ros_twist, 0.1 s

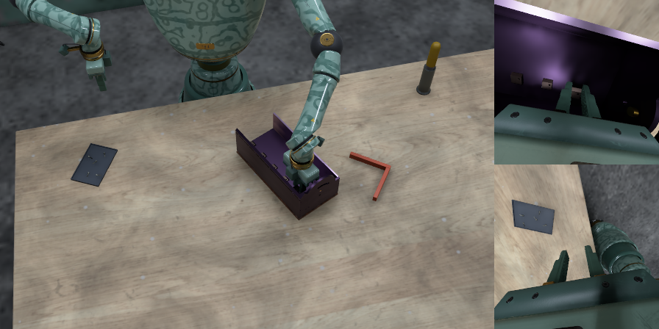R 338 -297 212, 0 0 -100, -98 -21 0, 32. L 581 314 41, 1 0 -100, 77 63 0, 18. Base. Camera 1641 265 1621, -58 -6 -81, -6 100 -3

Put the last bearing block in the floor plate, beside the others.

right_twist: {linear: {x: 0.000, y: 0.000, z: 0.000}, angular: {x: 0.00, y: 0.00, z: 0.00}}
right_gripper: {position: 0.032}
left_twist: {linear: {x: 0.000, y: 0.000, z: -0.034}, angular: {x: 0.00, y: 0.00, z: 0.00}}
left_gripper: {position: 0.010}
cmd_vel: {linear: {x: 0.000, y: 0.000}, angular: {z: 0.00}}
